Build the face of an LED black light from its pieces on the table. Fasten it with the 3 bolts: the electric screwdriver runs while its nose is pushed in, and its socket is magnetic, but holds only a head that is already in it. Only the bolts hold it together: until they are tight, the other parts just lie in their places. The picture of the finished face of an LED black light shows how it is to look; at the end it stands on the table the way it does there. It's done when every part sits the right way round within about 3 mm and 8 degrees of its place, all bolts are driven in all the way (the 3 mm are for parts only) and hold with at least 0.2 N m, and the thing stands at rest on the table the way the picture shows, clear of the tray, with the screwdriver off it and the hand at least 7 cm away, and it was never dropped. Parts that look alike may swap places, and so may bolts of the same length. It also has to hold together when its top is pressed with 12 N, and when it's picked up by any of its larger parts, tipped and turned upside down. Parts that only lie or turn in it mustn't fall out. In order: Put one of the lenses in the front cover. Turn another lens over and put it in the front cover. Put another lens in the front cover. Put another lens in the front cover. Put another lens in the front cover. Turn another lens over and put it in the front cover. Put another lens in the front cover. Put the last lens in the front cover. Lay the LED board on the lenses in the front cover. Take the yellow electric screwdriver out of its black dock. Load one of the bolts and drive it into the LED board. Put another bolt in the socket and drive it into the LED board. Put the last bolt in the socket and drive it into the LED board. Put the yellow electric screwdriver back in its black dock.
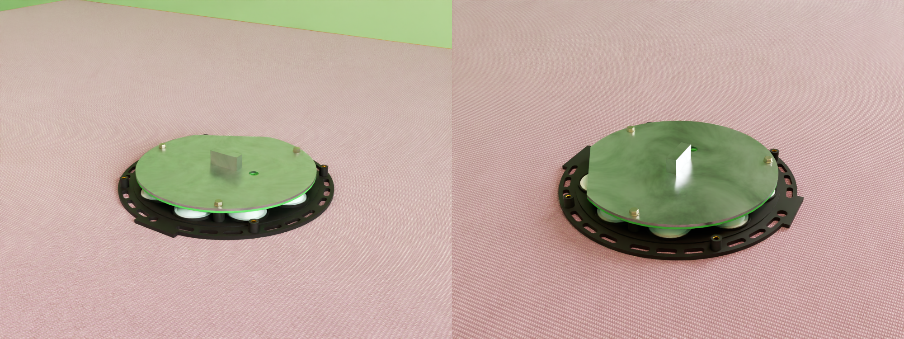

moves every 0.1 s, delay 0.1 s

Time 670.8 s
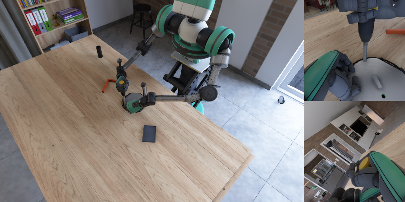C548 R468700459578490438437490423000t535564603i520538568m505537567r491532562l478532560e482713583 L467746461482587546593501535002t518466606i518440608m506457574r490460566l478461560e583699450

L501505500i499499500
hold
hold
hold
Rr498512493
hold
Li499499501
Ri500507489
hold
Lt497501502
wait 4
Rm500507492 Lt497502501
hold
hold
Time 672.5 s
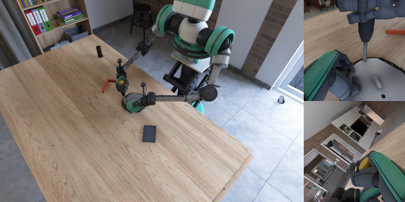C548 R468700459578490438437490423000t535564603i520538568m506536567r491532562l478532560e482713583 L467746461482587546593501536003t518466606i518440608m506457574r490460566l478461560e583699450

Rl501510489
hold
hold
hold
hold
Ri501506489m500508493
hold
hold
hold
hold
hold
hold
Rr499512492 Lt497501501
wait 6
Rm499508493 Lt497501500
hold
hold
Rl501510488
hold
Lt498500501
Ri500507489
Rr498512493 Lt498500500
hold
Lt499501500i499499501
R500498500
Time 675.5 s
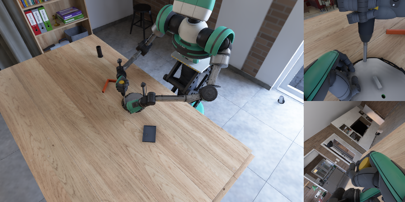C548 R468700459578490438437490423000t535564603i520538568m505537567r491532562l478532559e482713583 L467746461482587546593501536002t517466605i518440608m506457574r490460566l478461560e583699450

hold
R500498500 Li499498501
R500499500 Lt499500500
Rm500508493 Lt499500500
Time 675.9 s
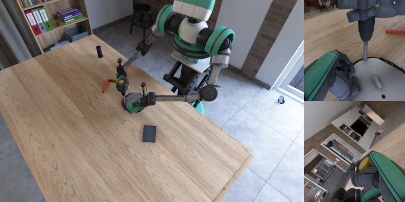C548 R469699459578491438437490423000t535564603i520538568m505537567r491532562l478531559e482713583 L467746461481587546593501535003t517466605i518440607m506457574r490460566l478461560e583699450

R500499500 Lt501501501i500500501
Rl502510489 Lt501498500i500503499m500500499r500500499l501499499
R500499499 Lt501496499i501505498m500500497r500500497l501500497
R500498499
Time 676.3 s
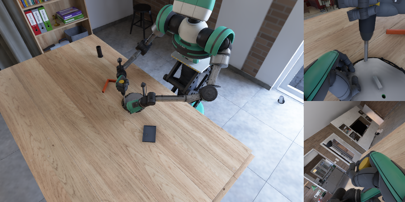C548 R469699459578491438437491423000t535564603i520538568m505537567r491532562l478532559e481712584 L467747461482587546593501536000t518465604i519442606m506457573r490460565l479461559e583699450

R500497500 Lt500498500i500502500m500500497r500500497l501500497
R500496500 Lt500500501i500499501m500500497r500500497l501500497
R500495500 Lt499501502i499498502m500500497
R501494500 L501502500l500500499
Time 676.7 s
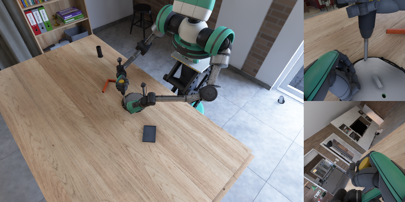C548 R468698459578491438437491423000t535564603i520538568m505537567r491532562l478532559e481712584 L467747461482587546593501536000t518462604i519444605m506457569r490460561l479461555e583699450

R501491500l501510489 L501495500t499503502i499497502m501500500
R500487500i501506489 L501487500t499505502i499495501m500500502r500500502l500500502
R500487501 L501477498t500505501i499495501m500499504r500500504
R501489501e493494503 L504474495500499499500t500504501m499499504r500500504
